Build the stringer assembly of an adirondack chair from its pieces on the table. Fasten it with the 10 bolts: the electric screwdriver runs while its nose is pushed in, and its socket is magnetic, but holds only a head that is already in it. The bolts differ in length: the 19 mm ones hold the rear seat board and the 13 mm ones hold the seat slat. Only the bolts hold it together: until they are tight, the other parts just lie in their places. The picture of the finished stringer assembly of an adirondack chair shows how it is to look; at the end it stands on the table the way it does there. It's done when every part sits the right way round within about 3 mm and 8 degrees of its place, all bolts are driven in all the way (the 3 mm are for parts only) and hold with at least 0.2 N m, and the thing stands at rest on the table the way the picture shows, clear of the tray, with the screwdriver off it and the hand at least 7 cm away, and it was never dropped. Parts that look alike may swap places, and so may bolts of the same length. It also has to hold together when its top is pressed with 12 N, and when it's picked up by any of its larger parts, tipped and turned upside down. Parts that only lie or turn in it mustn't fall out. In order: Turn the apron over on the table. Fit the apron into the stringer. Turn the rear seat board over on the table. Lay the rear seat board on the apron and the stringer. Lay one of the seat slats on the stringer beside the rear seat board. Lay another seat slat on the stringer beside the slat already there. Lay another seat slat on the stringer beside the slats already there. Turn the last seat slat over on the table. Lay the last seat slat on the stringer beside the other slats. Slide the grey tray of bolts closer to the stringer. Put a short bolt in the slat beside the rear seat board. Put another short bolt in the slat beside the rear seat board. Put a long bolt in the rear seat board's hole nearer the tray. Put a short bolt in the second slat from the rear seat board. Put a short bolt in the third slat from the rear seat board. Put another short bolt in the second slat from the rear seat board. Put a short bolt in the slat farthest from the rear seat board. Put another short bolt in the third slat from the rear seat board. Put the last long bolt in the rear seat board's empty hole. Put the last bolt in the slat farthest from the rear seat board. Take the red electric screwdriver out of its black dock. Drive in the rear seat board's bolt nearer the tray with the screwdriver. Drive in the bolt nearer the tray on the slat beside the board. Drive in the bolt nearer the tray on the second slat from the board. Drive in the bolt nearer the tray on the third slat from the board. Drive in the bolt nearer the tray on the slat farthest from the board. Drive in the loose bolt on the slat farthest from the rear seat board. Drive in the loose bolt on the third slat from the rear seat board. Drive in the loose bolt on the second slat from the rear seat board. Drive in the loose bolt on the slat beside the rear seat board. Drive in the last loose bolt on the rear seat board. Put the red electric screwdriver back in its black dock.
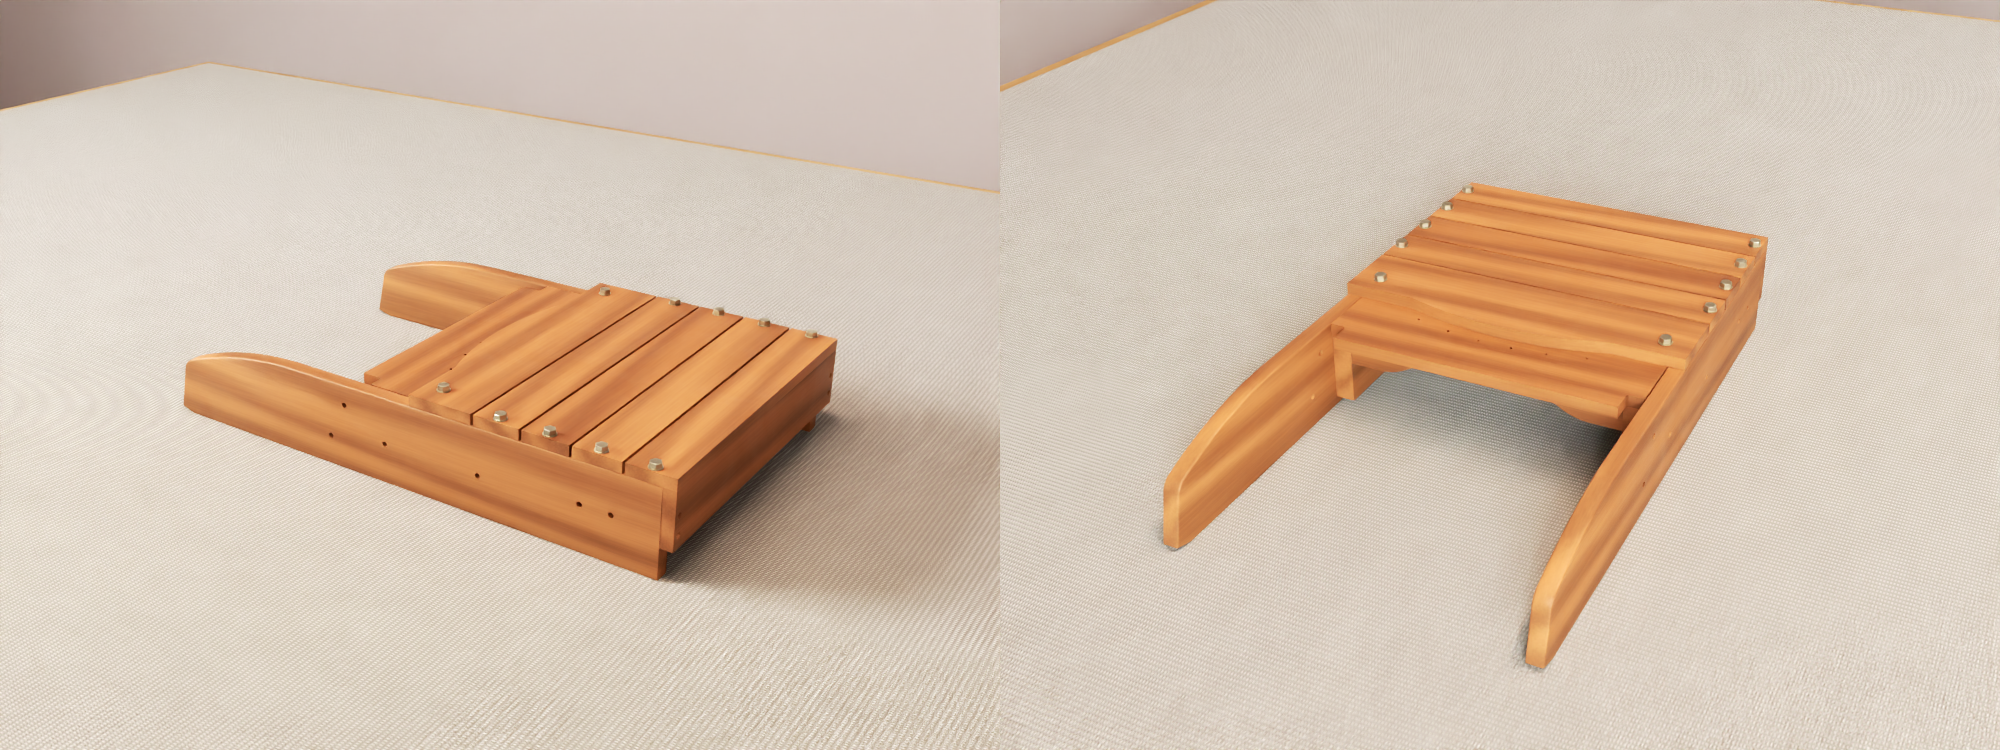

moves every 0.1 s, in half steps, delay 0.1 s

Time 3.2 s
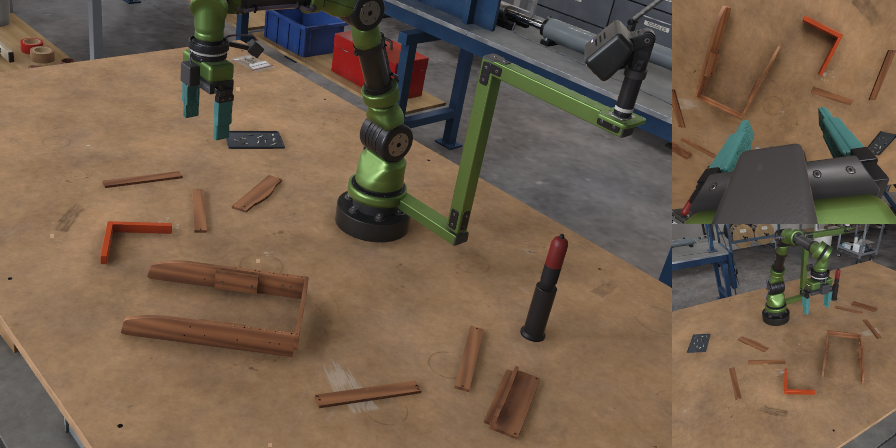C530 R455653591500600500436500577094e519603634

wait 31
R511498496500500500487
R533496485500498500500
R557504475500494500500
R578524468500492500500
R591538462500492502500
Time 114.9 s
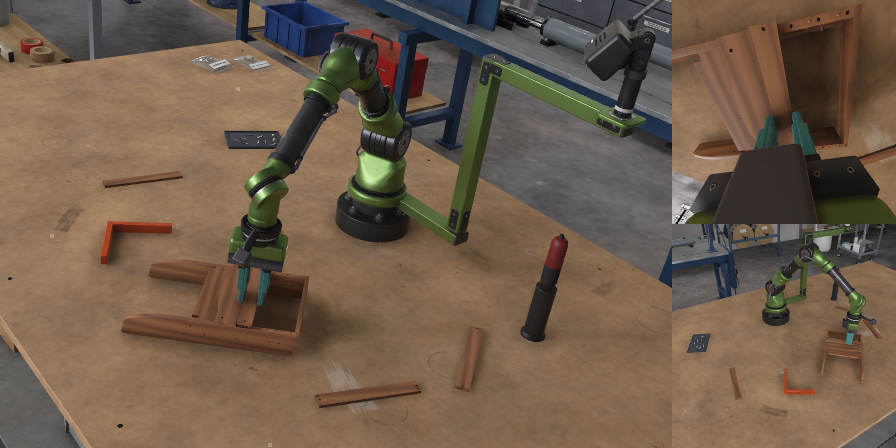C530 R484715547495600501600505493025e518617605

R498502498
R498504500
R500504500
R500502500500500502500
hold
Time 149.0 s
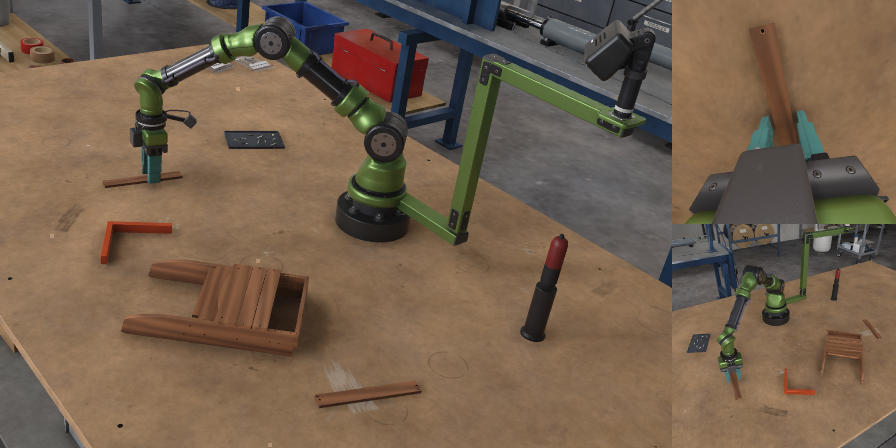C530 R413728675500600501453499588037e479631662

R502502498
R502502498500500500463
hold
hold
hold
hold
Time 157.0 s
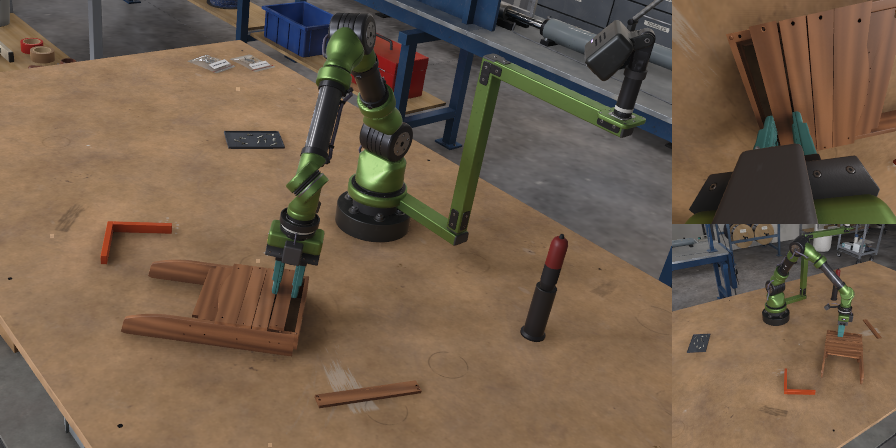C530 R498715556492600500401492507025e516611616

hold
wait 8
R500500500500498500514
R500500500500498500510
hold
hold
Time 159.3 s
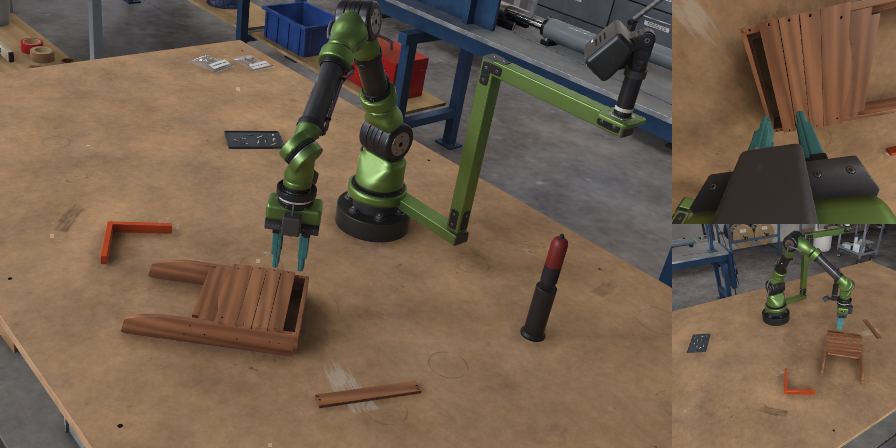C530 R499702560500600500400500507035e519606624

hold
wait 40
R502498498500502500513
R516492486500510500500
R533488473500518500500
R547498461498528500500
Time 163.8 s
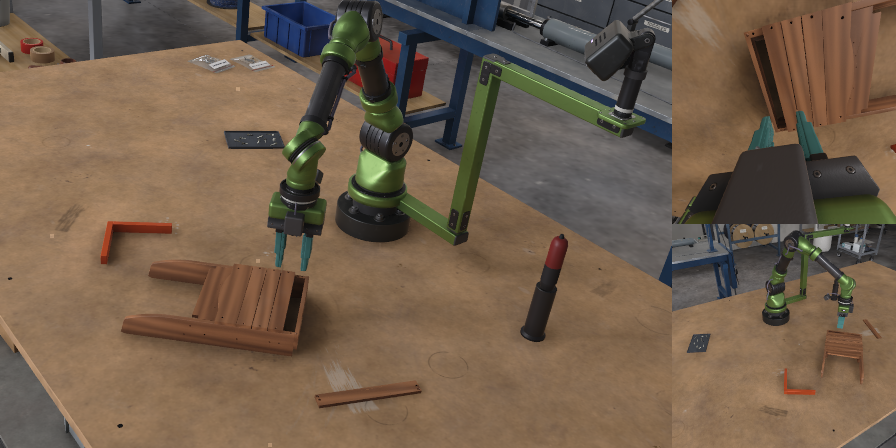C530 R502701557500600500401500514037e520606623

R556510452498536500500
R565514450498538500500
R569516450498538502500
R569516448498538502500
R567516448498538500500
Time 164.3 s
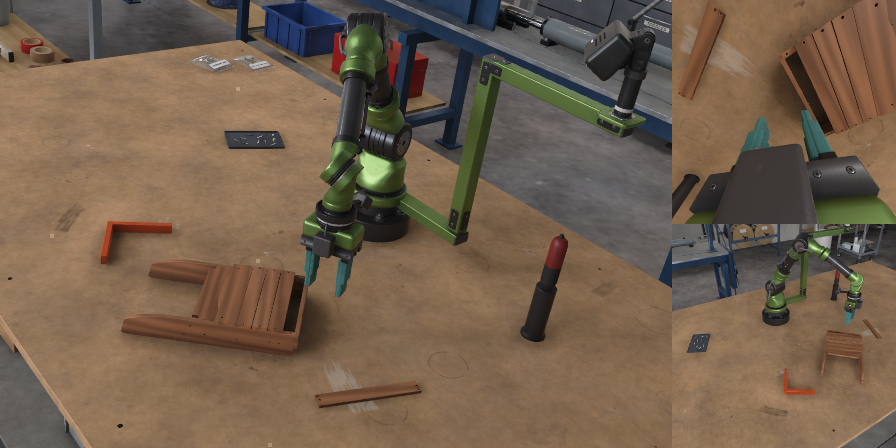C530 R519704543499600498412499547048e525610612

R563516447498538500500
R561518447498540502500
R563518447498540502500
R565516450498538502500
R567516450498538502500
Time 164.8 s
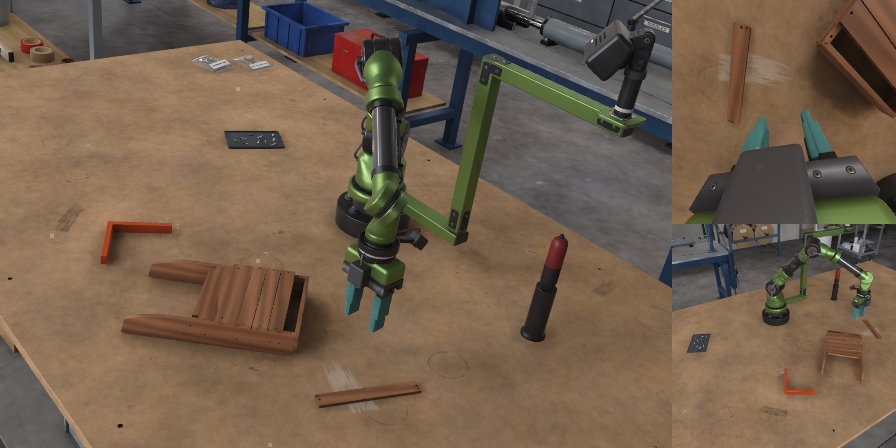C530 R537709529497600498434499575048e533617600

R567516450498538500500
R569516448498538500500
R569516450498536502500
R555522462498528502500
R536528475498520500500
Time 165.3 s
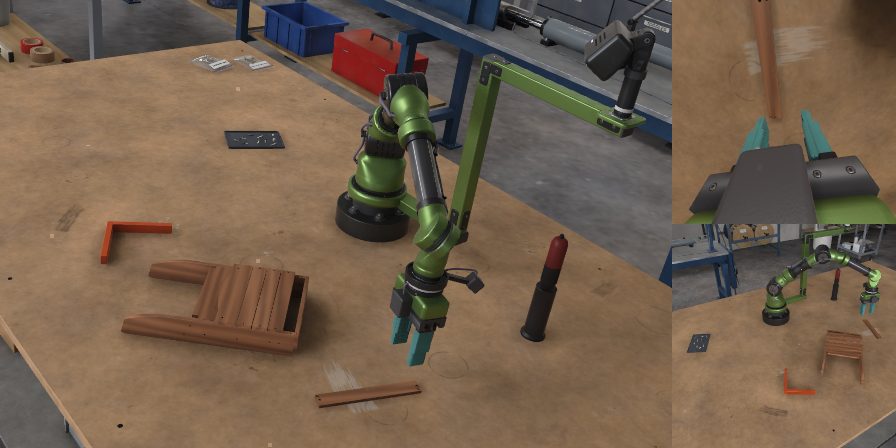C530 R554714516495600498462500593048e544629589

R516520486500510500500
hold
hold
hold
hold
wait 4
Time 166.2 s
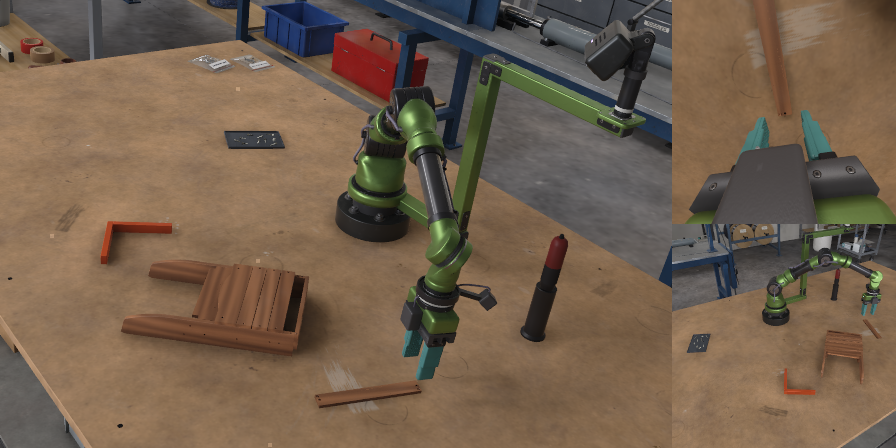C530 R557716514495600498467500594048e545631587

hold
hold
hold
hold
hold
R502500500
hold
R500500500
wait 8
R498518500
R498544498500502500500
R498556500
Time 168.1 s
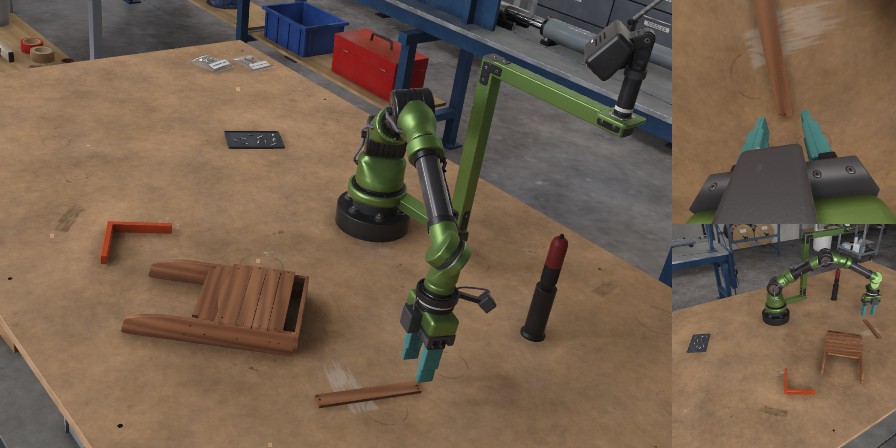C530 R556722514495600498467500595048e545633585

R498550502
R498536502
R500518502
R502506500
R502502500
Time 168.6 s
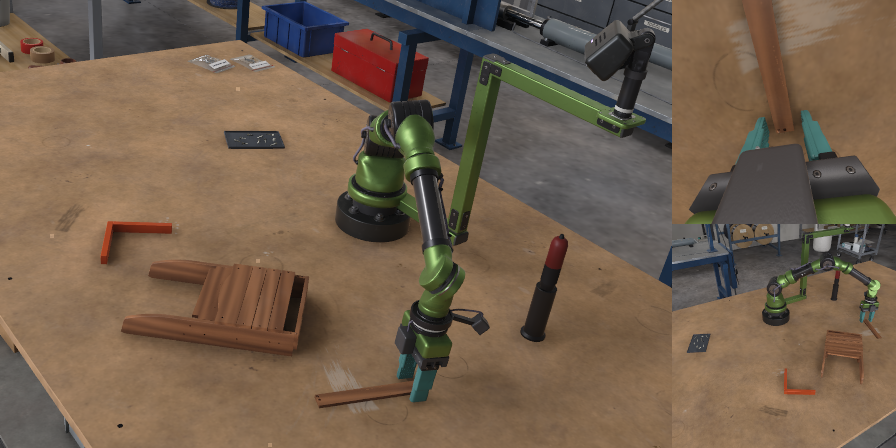C530 R556729514495600498467500595047e545636584

R502504500
R502506500500502500500
R502508500500502500495
R502508500500500500500
hold
hold
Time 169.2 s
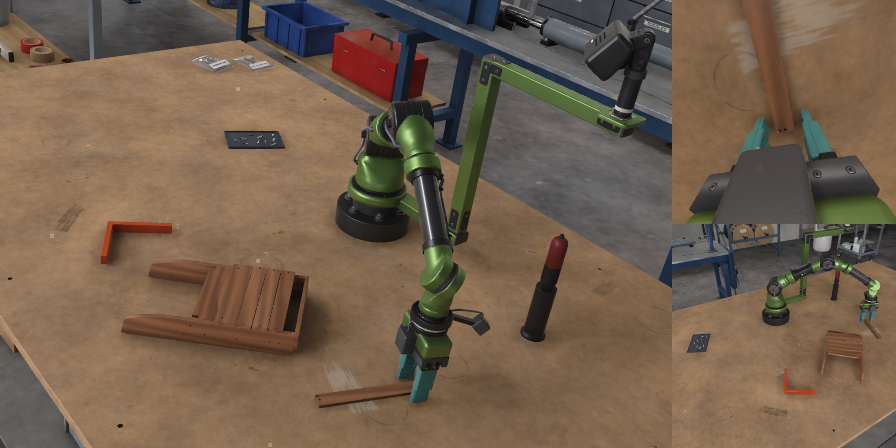C530 R556729514494600498468500595042e546636583

R502508502500500500495
hold
R502508502500500500495
hold
R502508500500500500495
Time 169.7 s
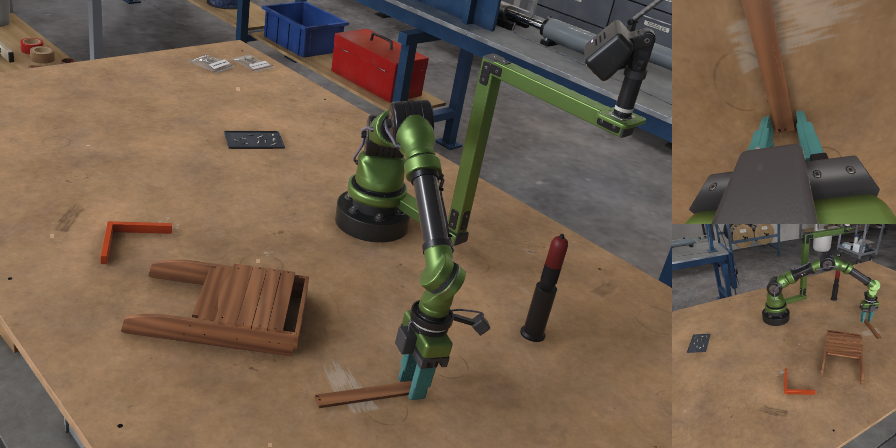C530 R556729514495600498468500595032e546636584

hold
R502508500500500500495
hold
R500508502500500500495
hold
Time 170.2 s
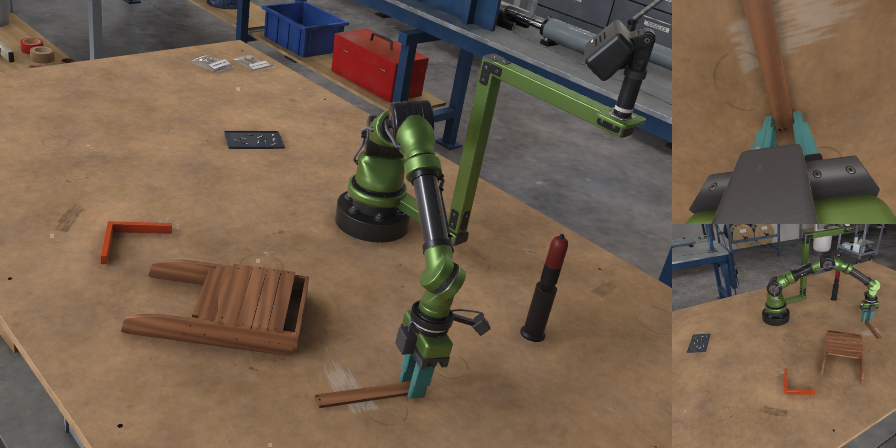C530 R556729514495600498468500595025e546636583

R500508502500500500495
hold
R500508502500500500495
hold
R500508502500500500504
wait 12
R502488502500500498500
R503460505503500496500
R506436511504500488500
R510430524508500475500e460466522
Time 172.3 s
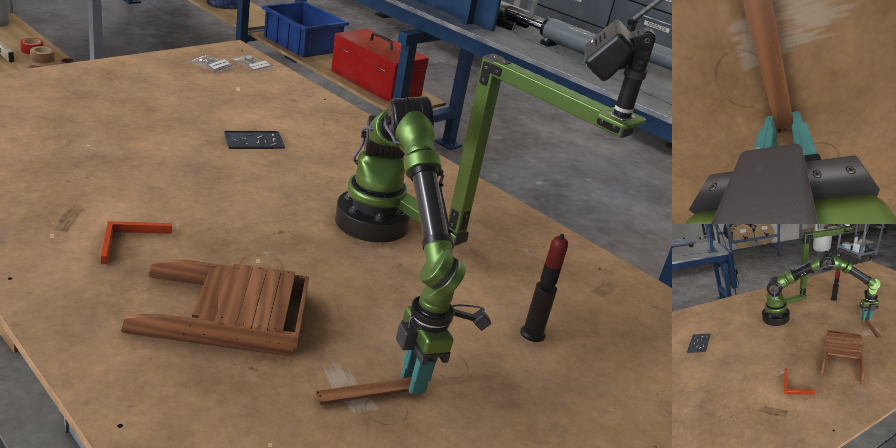C530 R557721515499600499468500595025e544632586

R515436533512500465500
R517442535514498464500
R516448537514498464500
R514452539514500464500
R514454539514500464500
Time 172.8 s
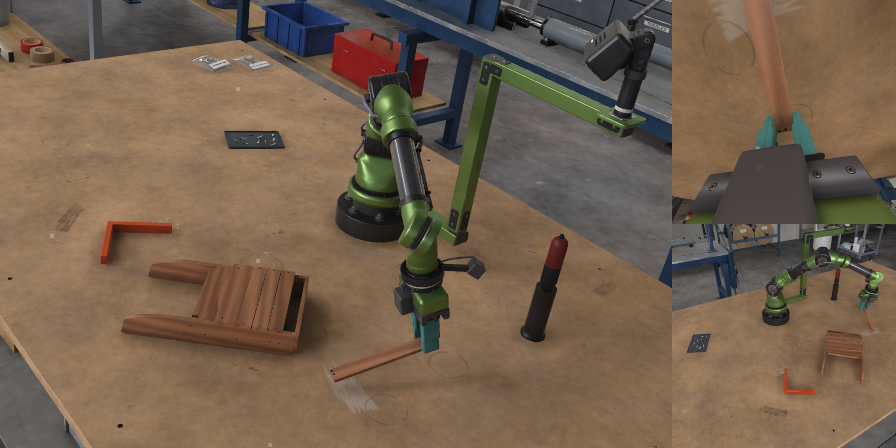C530 R561706525531594510468500595025e532626592

R514454539512500463500
R516458539512500463500
R516460537514500464500
R516464537514498464500
R516466537514498464500
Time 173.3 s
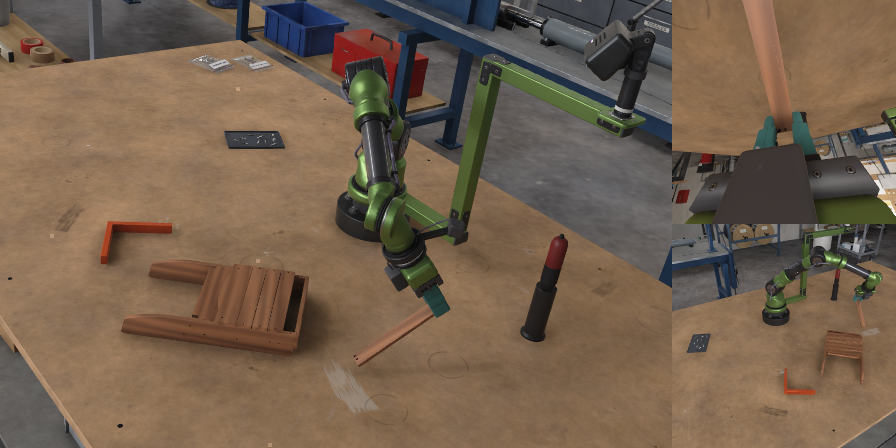C530 R565695535561577521468500595025e522624596

R516468537514500464500
R514470537514500464500
R514474539512500463500
R514478537512498463500
R514482537514498464500
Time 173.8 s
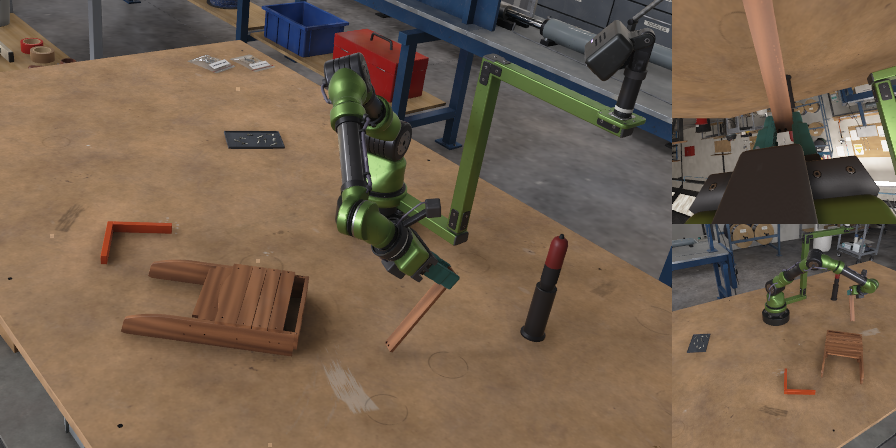C530 R570687546583549528467500595025e513625599

R512486538514500464500
R514490539514500464500
R516492539514500464500e462530500
R516494537512498463500
R514498537512498463500
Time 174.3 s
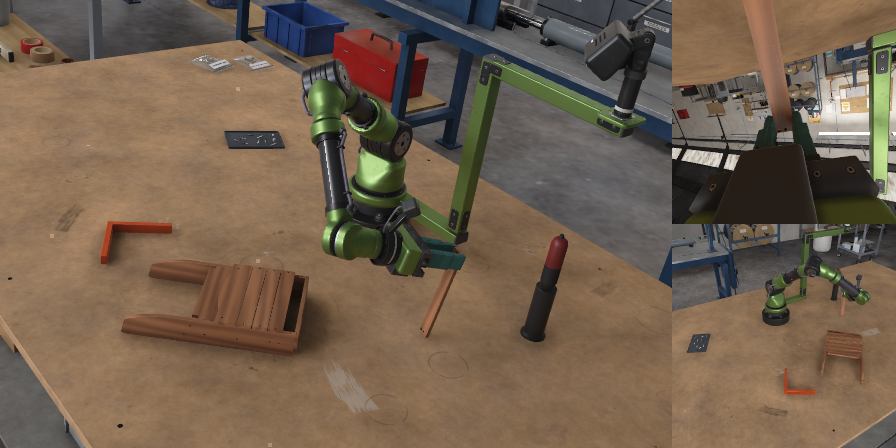C530 R573684555593518532467500595025e504632599

R516502537514500464500
R516504537514500466500
R513510530511500471500
R507520521507500479500
R485526506
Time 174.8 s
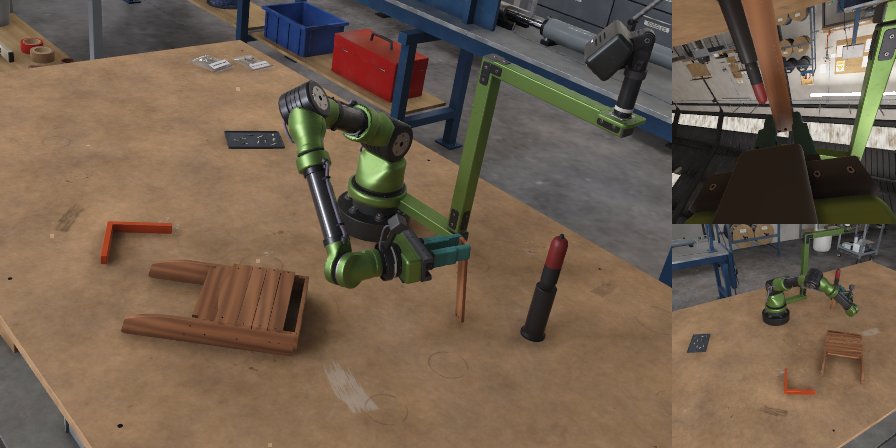C530 R577687565593483533467500594025e497644597

R455528489497500506500
R440528480493500521500
R442526481488498535504
R448524482485498540500
R454522483486500538500
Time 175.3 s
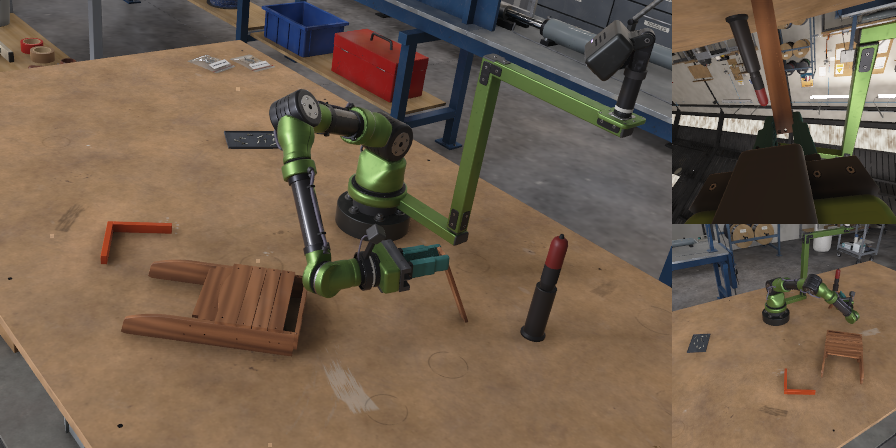C530 R564693561594503534466500594026e495641599

R458522485488500539500
R462522486488500539500
R466524484486500538500
R468526487486500536500
R468526487486500536500
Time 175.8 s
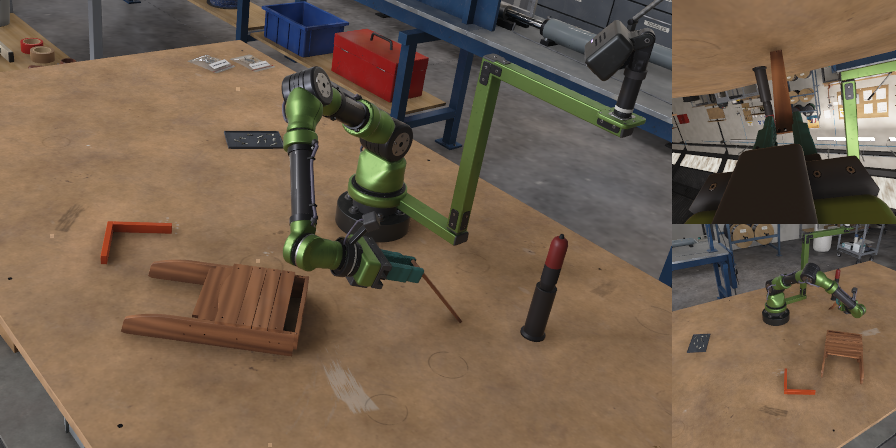C530 R554699557587539531466500594025e501632602

R470528487486500536500
R471530489488500539500
R473532490488500537500
R473532490486500536500
R475532492486500536500
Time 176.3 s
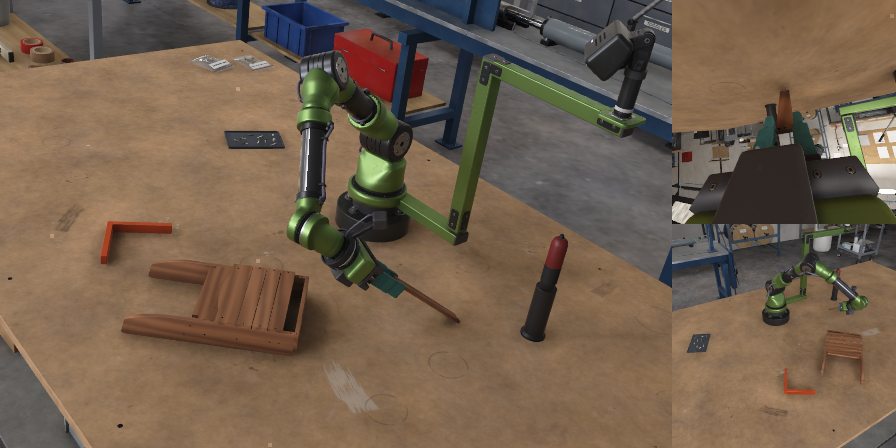C530 R546707554568569524466500594025e508624604

R477532494486500538500
R481534495486500538500
R483538495486500536500
R485540495488500537500
R487540494488500537500
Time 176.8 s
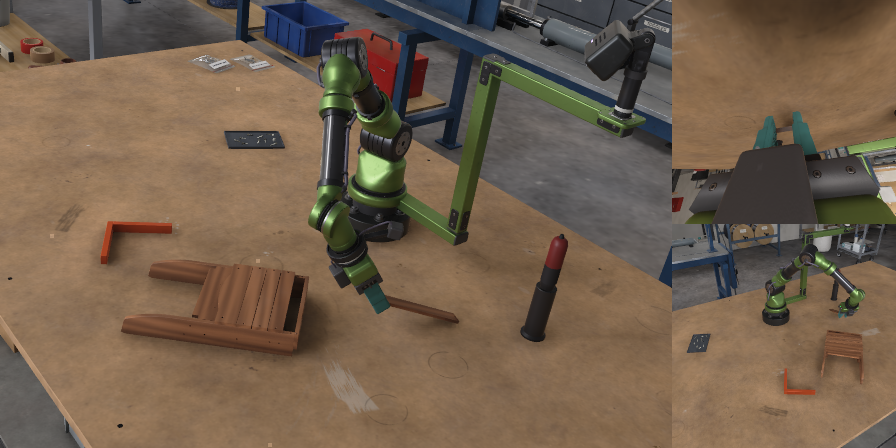C530 R540717552541590514466500594025e517618605

R488540496486500536500
R490538496486500534500
R492534497489500529500
R496526497493500517500
R500516500497500508500
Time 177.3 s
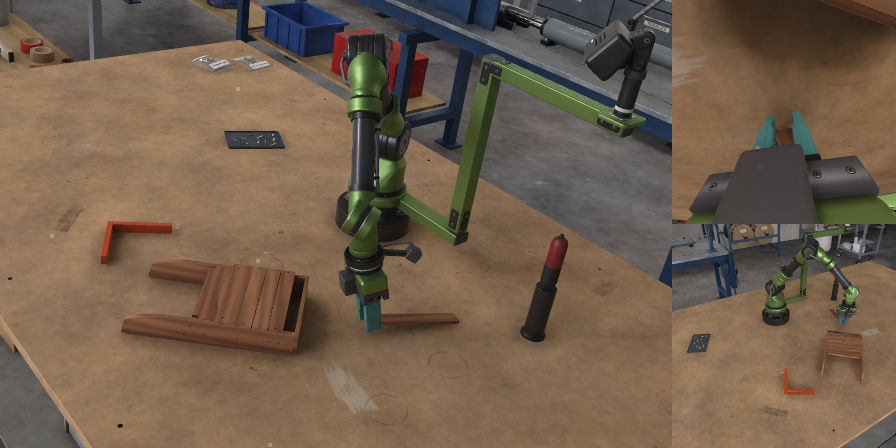C530 R538726551516599505466501594025e526615604

R502510500
R500508500
R500506500
R500504500500500500514
R500504500502500500512
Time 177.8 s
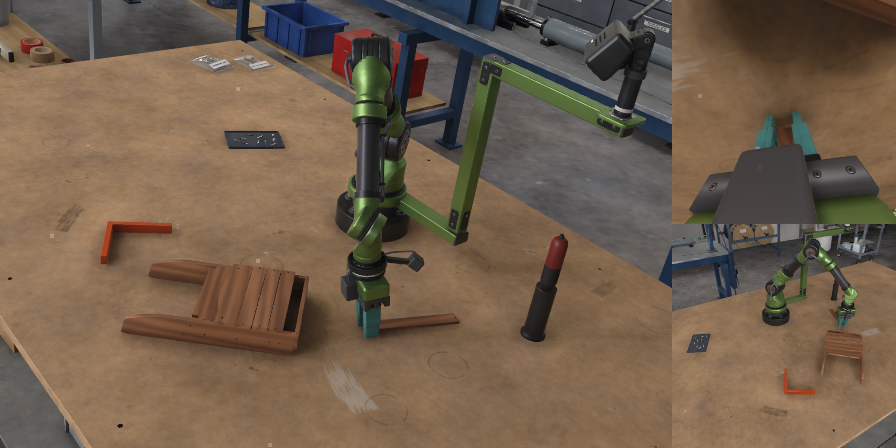C530 R538728551514599505466501594025e526616603

hold
R500502500500500500500
hold
hold
hold
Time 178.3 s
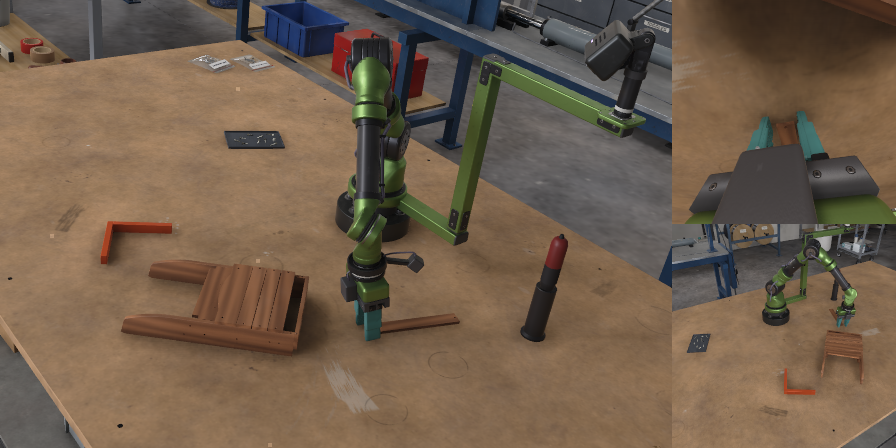C530 R538728551514599505466500594037e526616603

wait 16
R504500501497500506500
R510498502494500515500
R515496505493500519500
R523494510493500519500
R534496514496500514500
R548500518
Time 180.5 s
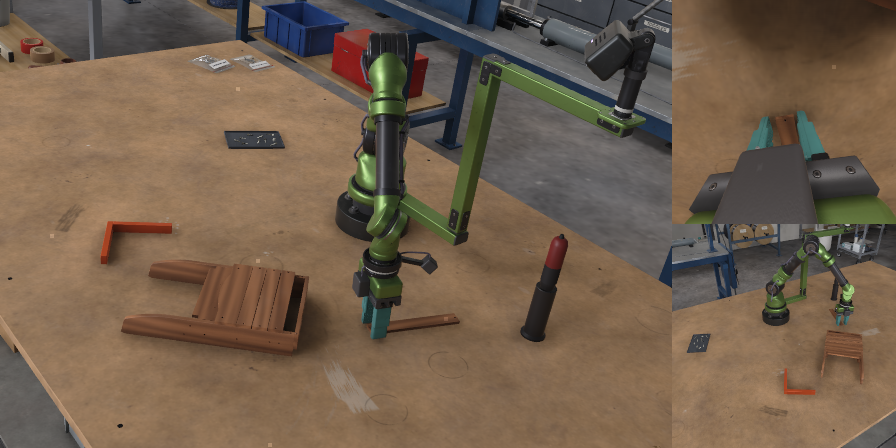C530 R543728552501600500466501594037e536613605

R554502519
R554502519
R554502519
R555502521
R553502521e517498505
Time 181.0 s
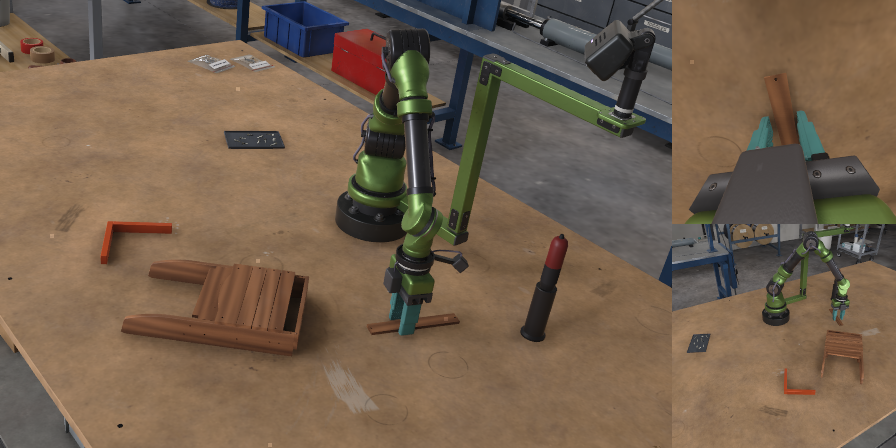C530 R559728558499600500466500594037e544611606

R550500518
R535500512
hold
hold
R498500500
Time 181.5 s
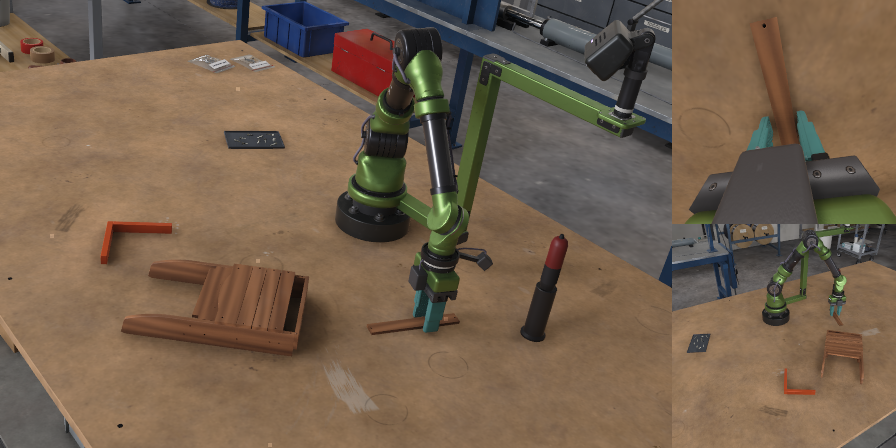C530 R566728561500600500466500594037e546611607

hold
hold
R500500500500500500463
hold
hold
hold
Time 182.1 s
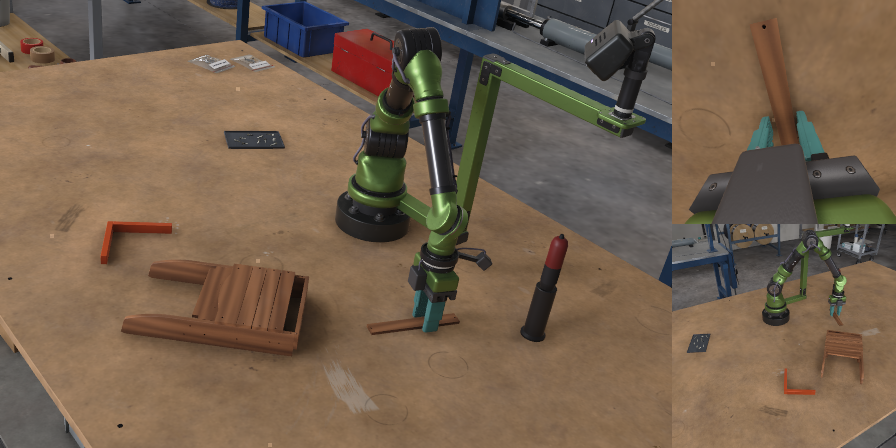C530 R566728561500600500466500594025e546611607

hold
hold
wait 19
R500496500
R498468502500492500500
R495436503502482500500
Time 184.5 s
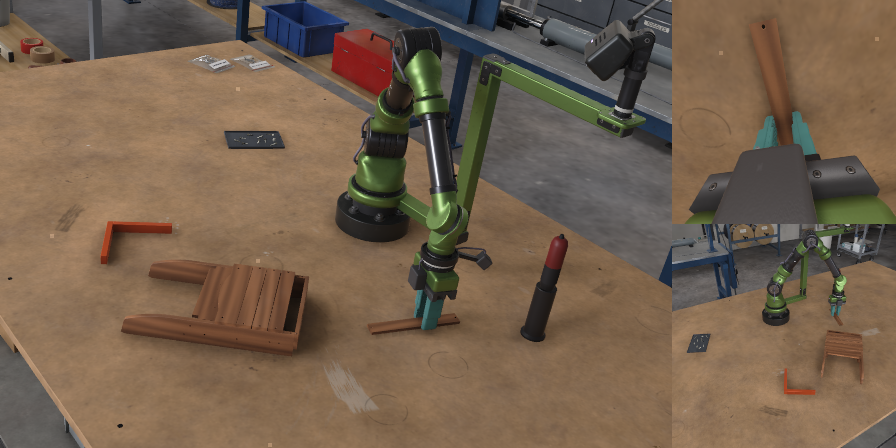C530 R565723561500600500462500593025e546610609

R481426503502472500500
R465434501504466503500
R447456500504464503500
R436474498504462503500
R427486499504462503500
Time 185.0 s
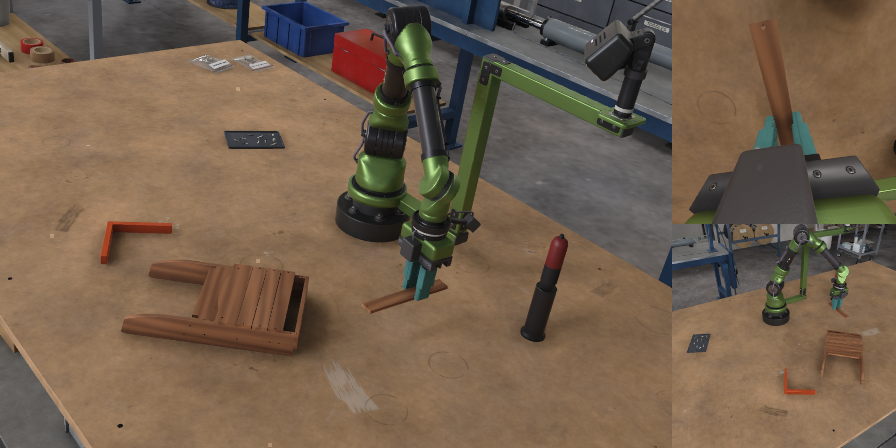C530 R553710561498600502435497576025e540604619

R425490498502462502500
R423494500502462502500
R423498502501462504500
R419502501501462504500
R417502499501462504500
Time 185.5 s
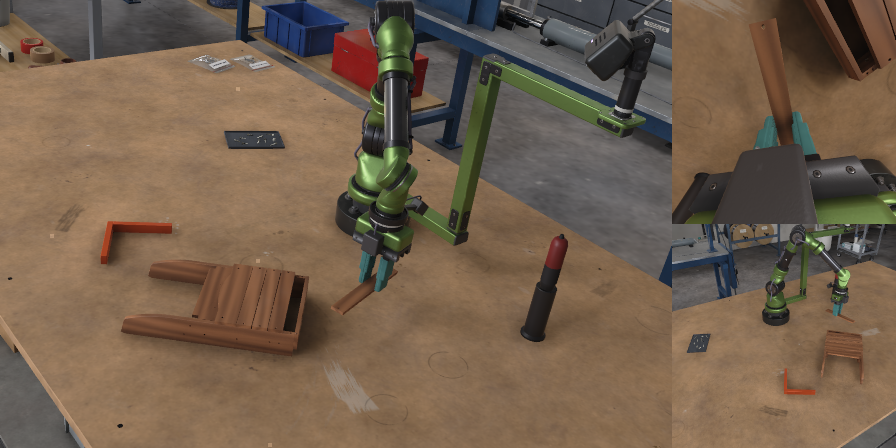C530 R531710561495600502412494548025e534604621

R417502497502462502500
R420500495501462504500
R422500494501462504500
R424502494501462504500
R436512496500468502500
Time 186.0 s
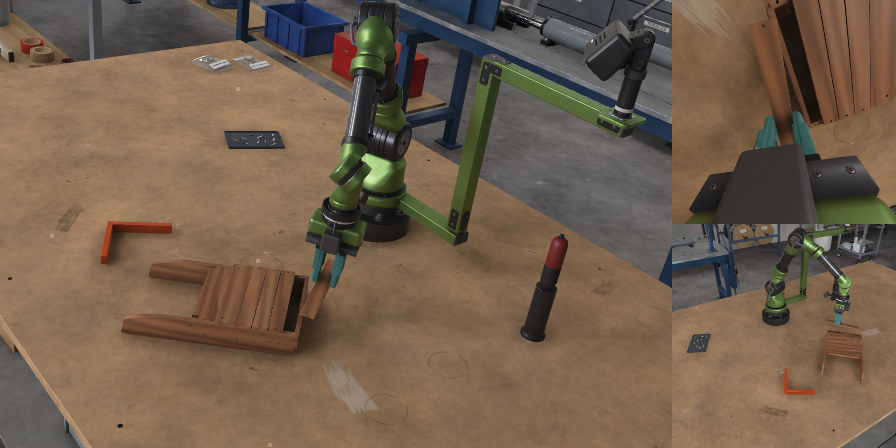C530 R512710560491600501402491518025e526605620

R452518496500478502500
R472514498500488502500
hold
hold
hold
hold
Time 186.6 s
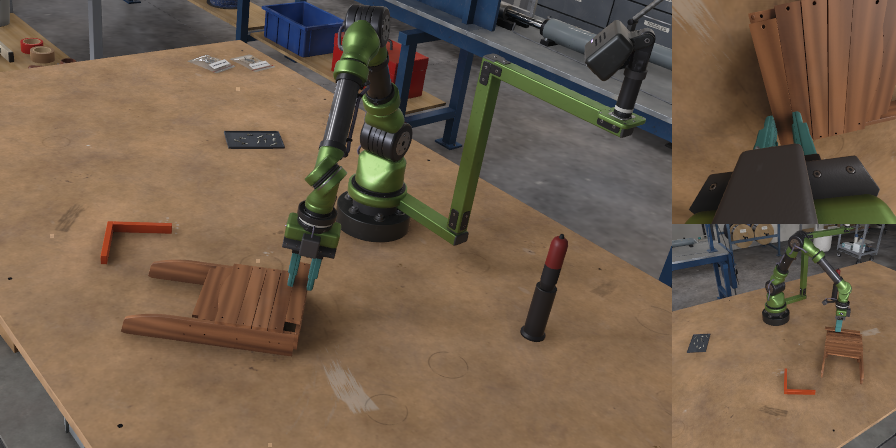C530 R505712560490600500401490507025e523607619

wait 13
R500502500
R500506490
R501510478
R501510480
R499506492
R498504500
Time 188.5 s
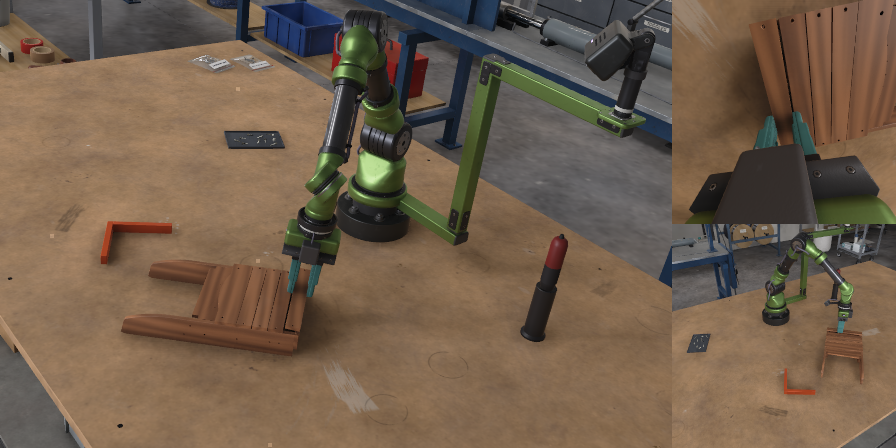C530 R505714556490600500401490507025e522609616

hold
R498504500
R498504498
R498502498
hold
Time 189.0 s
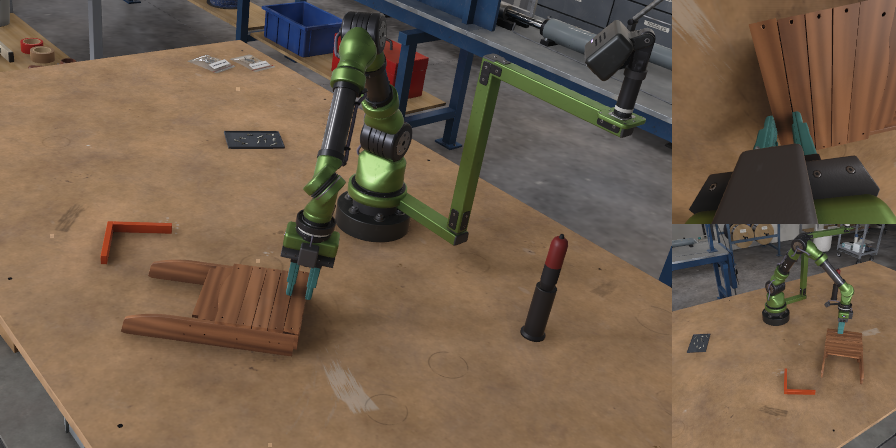C530 R505715556490600500401490507025e522609615

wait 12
R500500502
R499502504
hold
hold
hold
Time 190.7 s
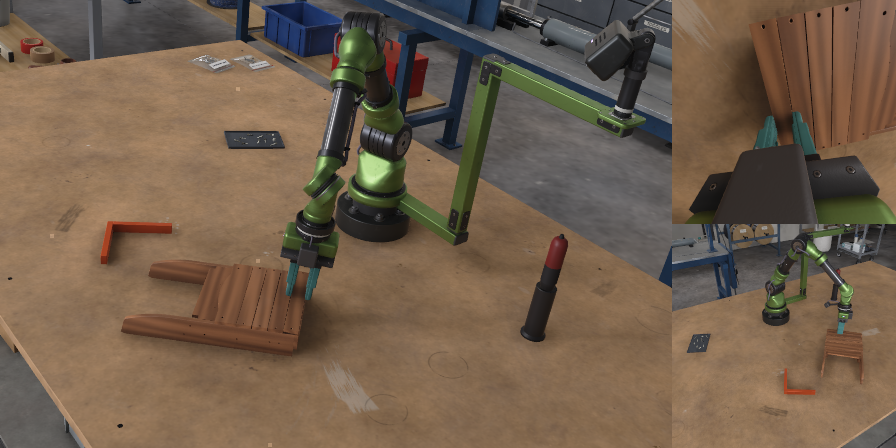C530 R505716556490600500401490507025e522609616

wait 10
R500500500500500500514
R500500500500500500510
hold
hold
hold
hold
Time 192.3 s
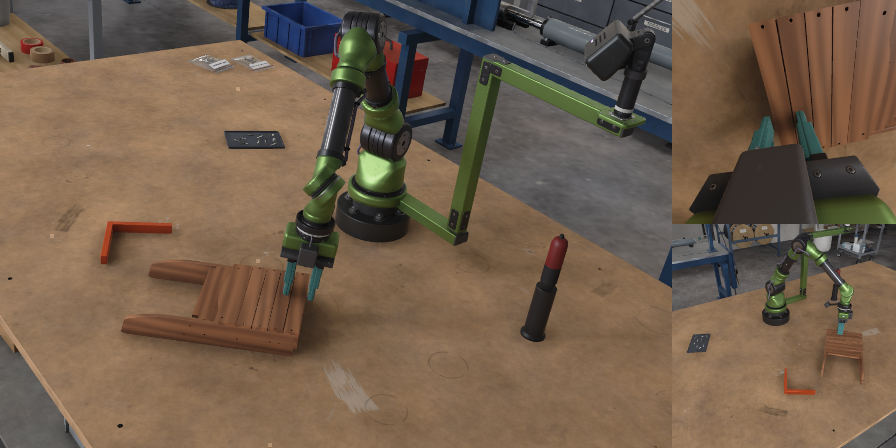C530 R505716556490600500401490507035e522609616

R500490502
R499466504501500496500
R501446508500500490500
R499440516500500486500
R499450518500500486500
